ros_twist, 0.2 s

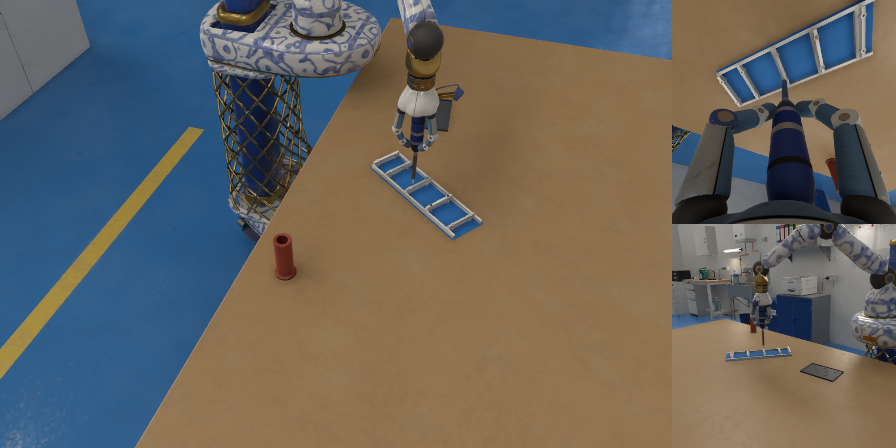R 444 -395 154, 0 -3 -100, 2 -100 3, 20, tips 0 -18 145, 19 12 145, -12 7 146. Base. Camera 666 -1557 1056, -24 67 -71, 94 33 -1

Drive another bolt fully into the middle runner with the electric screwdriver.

twist: {linear: {x: 0.000, y: 0.000, z: 0.000}, angular: {x: 0.00, y: 0.00, z: 0.00}}
gripper: {position: 0.017}
thumb: {thumb_x: 0.000, thumb_y: 0.000, thumb_z: 0.000}
index: {index_x: 0.000, index_y: 0.000, index_z: 0.000}
middle: {middle_x: -0.001, middle_y: 0.004, middle_z: 0.005}
cmd_vel: {linear: {x: -0.026, y: -0.033}, angular: {z: 0.00}}
